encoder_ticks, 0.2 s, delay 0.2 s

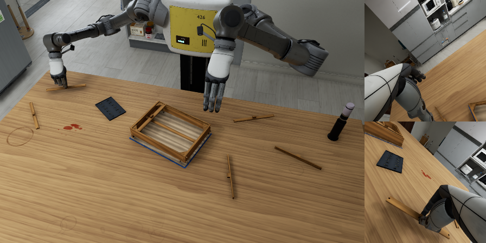R joints -29 50 40 111 82 -76 -37, 319 -648 804, 0 -1 -100, 92 38 0, 0, tips 17 39 134, 18 57 136, 7 48 67, -11 46 60. L joints 79 59 -42 121 71 -103 71, 618 181 1180, 0 0 -100, -100 0 0, 104, tips 9 10 133, 25 -112 135, 7 -113 135, -11 -113 131. Torso joints 672. Base. Camera 1333 275 1816, -66 -18 -73, -26 97 -1
1713,2612,2500,3315,2982,1185,1629,0,17,39,134,18,57,136,7,48,67,-11,46,60,2949,2722,1571,3425,2855,878,2854,104,9,10,133,25,-112,135,7,-113,135,-11,-113,131,672,0,0,2048

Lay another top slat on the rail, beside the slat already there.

1738,2701,2516,3324,3156,1068,1477,0,19,68,121,24,28,121,7,48,67,-11,46,60,2949,2723,1571,3425,2855,878,2854,104,9,10,133,25,-112,135,7,-113,135,-11,-113,131,672,0,0,2048
